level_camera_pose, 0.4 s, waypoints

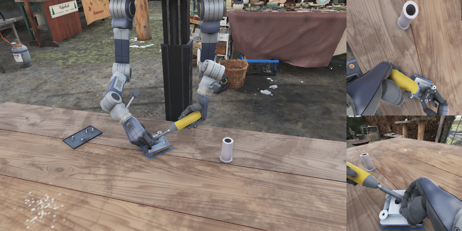R -105 625 792, 61 78 16, 26 0 -97, 0, tips 18 41 105, 20 52 106, 7 45 62, -10 43 56, -22 42 51. L 22 557 828, -87 43 -23, -46 -88 14, 21, tips 16 -29 124, 23 -66 125, 5 -63 123, -10 -43 56, -21 -42 51. Base. Camera 662, -2 54 84, 100 4 0
R474656448561578516526500403000t500500500i500500500m500500500r500500500l500500500 L506639457413543477454412514021t500500500i500500500m500500500r500500500l500500500 B500500500

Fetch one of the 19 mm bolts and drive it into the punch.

R474656448561577516526500403000t500505498i501496498 L505640457412542477454412514006t502477492i498515496m501509497r500501500
